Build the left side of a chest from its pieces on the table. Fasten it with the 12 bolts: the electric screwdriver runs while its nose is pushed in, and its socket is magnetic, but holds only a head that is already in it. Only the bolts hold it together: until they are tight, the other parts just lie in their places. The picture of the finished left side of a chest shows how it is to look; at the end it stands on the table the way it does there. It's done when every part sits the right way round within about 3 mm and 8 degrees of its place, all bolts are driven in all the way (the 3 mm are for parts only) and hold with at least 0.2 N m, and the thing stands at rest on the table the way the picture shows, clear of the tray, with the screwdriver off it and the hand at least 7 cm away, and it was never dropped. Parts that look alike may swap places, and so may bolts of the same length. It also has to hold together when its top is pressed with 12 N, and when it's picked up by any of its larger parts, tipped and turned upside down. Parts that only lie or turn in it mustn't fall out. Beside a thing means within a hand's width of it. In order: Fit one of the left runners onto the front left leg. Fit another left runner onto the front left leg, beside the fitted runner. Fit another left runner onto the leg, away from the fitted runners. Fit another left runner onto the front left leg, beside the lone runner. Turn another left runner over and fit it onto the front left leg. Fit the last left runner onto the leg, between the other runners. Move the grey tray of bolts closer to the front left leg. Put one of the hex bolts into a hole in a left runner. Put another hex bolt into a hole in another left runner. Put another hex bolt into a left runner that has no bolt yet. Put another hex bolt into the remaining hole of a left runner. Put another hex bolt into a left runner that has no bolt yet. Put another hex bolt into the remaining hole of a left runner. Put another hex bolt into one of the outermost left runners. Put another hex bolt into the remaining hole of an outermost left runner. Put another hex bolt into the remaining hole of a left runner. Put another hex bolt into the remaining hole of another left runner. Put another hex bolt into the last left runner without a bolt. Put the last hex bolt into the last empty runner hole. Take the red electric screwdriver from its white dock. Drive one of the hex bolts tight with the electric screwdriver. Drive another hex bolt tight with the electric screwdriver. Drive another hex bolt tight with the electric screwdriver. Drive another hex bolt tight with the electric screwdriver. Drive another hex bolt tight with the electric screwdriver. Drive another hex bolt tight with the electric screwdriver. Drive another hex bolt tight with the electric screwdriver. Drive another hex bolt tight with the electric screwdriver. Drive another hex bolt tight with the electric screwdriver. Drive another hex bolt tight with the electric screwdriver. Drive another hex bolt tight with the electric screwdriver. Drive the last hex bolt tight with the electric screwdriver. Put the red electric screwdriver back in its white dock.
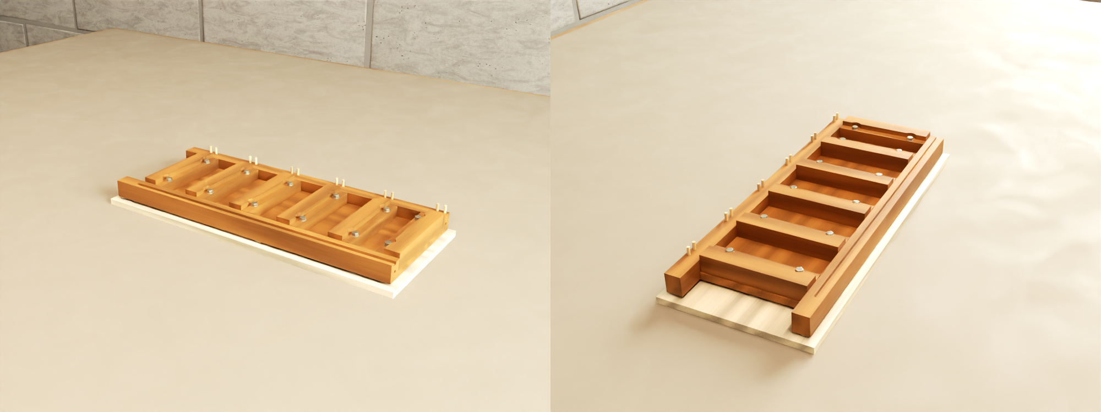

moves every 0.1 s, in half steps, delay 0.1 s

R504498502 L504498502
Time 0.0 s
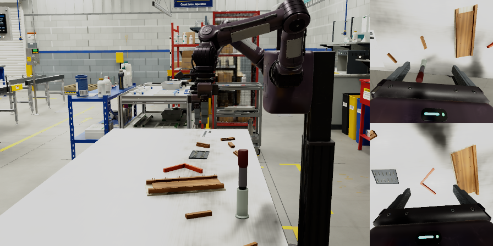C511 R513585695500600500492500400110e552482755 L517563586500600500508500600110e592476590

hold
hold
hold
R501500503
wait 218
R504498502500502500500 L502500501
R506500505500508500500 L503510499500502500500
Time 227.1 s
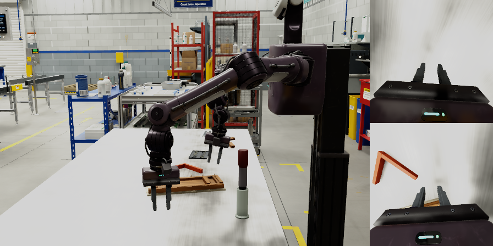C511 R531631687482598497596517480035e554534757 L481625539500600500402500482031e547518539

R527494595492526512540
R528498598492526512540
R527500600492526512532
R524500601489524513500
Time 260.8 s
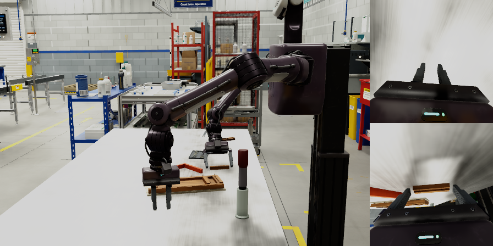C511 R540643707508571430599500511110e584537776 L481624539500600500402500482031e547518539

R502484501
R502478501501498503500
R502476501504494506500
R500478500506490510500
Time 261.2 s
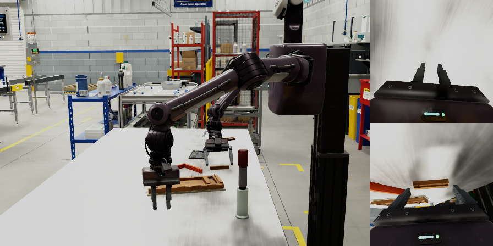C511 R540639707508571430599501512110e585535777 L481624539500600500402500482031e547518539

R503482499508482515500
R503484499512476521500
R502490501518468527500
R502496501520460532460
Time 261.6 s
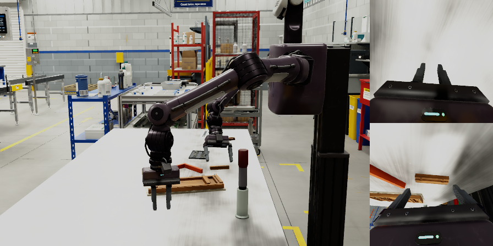C511 R540636707508577436596511525110e587532777 L481624539500600500402500482031e547518539

R503500499520456532460
R503500499522456528460
R502500501522454528500e473490491
R502500501523452527460
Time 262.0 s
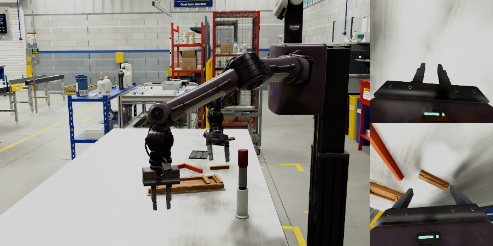C511 R540636707506589454575526561089e584531777 L481624539500600500402500482031e547518539

R500498500524452523464
R502498501523452520500
R502498501524450519500
R502498501523450516500
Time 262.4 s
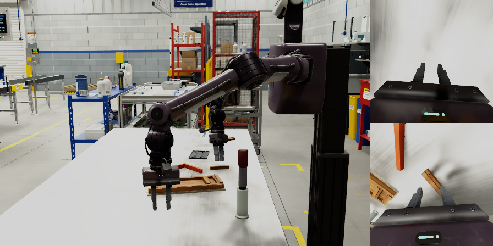C511 R540636707504596473542522588046e578529775 L481625539500600500402500482031e547518539

R502498501522450513500
R501498503523452511500e451492474
R502496501521460508500
R502496501515468505500
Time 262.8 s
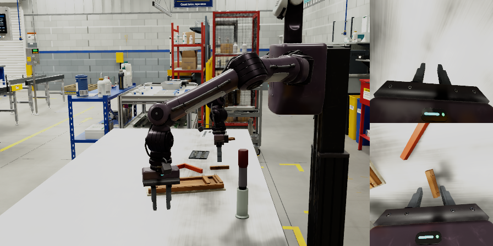C511 R540635707501600492504508600046e569528770 L481625539500600500402500482031e547518539

R504498502512476503500
R504498502508486502500
hold
R502500501500498500500
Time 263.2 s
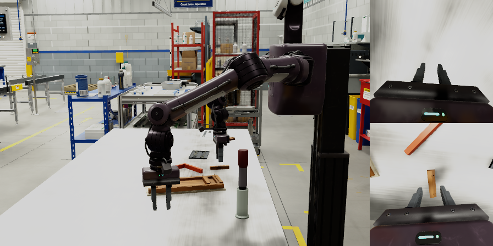C511 R540635707500600500489500599046e563527767 L481624539500600500402500482031e547518539

hold
hold
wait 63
R502502501
R501508503
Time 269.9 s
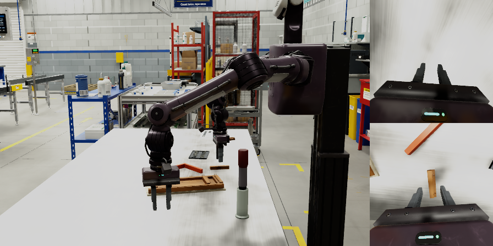C511 R540635707500600500488500599046e563527767 L481625539500600500402500482031e547519539

R503518504500502500500
R503528504
R503532504
R503530504
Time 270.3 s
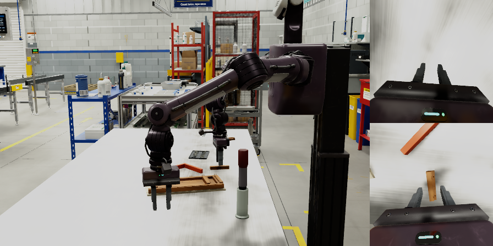C511 R540639707500600500489500599046e563529766 L481624539500600500402500482031e547519539

R503524504
R504516502
R502508501
R500502500
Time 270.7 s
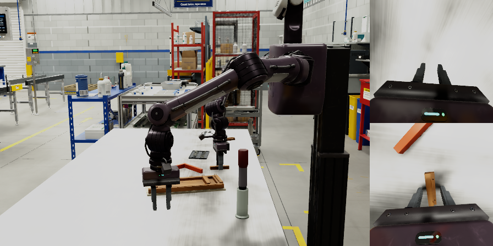C511 R540645708500600500489500599046e562532765 L481625539500600500402500482031e547519539

hold
R502500501500500500460
R502500501500500500460
R502500501500500500460
hold
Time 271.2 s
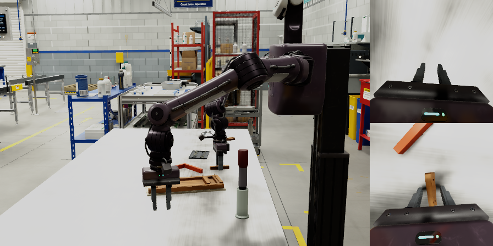C511 R540645708500600500489500599046e562532765 L481625539500600500402500482031e547519539

R501498503500500500465
hold
hold
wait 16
R503494499
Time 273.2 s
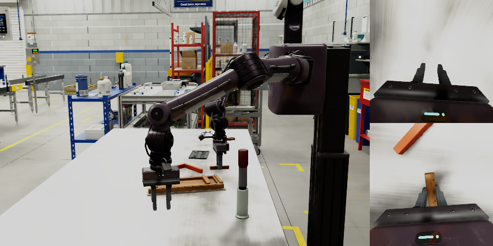C511 R540645708500600500489500599021e562532765 L481625539500600500402500482031e547519539

R503488499
R502480501499502502500
R500472496500504500500
R493468483500512500500
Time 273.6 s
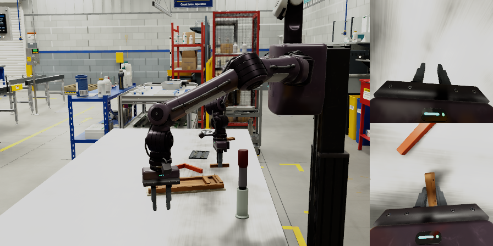C511 R540642707500600500490500600021e563531766 L481625539500600500402500482031e547519539

R485466466498522499500
R476468448498532499500e462494468
R469470436498544499500
R463476422496554498500
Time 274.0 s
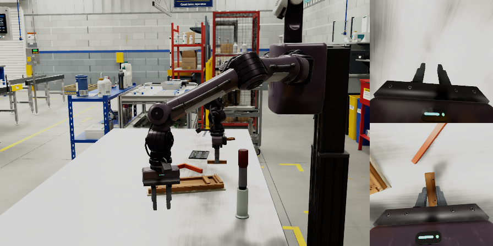C511 R535634698500600499511501599021e558530762 L481624539500600500402500482031e547518539

R460482414496560498500
R458484408496562498500
R460486405496564498500e449516422
R459490406497564496500 Le493500505
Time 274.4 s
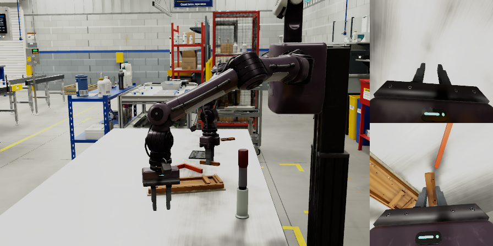C511 R525631678501600496554503584021e547533749 L481625539500600500402500482031e547518539

R455494409497564496500
R453498408496564498500
R460504414497560496500
R468508424497552496500
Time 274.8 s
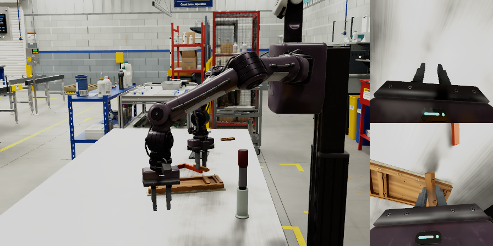C511 R516630660501600494584502553021e538537730 L481625539500600500402500482031e547518539

R474514439496542498500
R481516457498532499500
R488514474498520499500
R497512488497510501500
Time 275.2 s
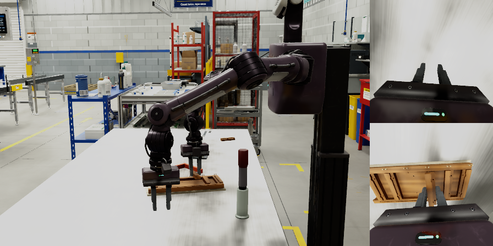C511 R509633645502600492598500521021e536542716 L481625539500600500402500482031e547518539

R501506498
hold
R503500504
hold
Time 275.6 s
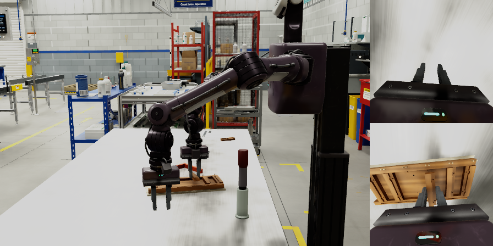C511 R509635644501600491598501518021e536543715 L481624539500600500402500482031e547518539

hold
R502498501
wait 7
R501500503
R501504503499500497500
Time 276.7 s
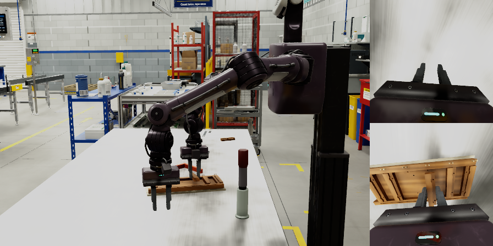C511 R509635644501600491598501518021e536543714 L481625539500600500402500482031e547518539

R501508503
R502508501
R504508502
R503506504
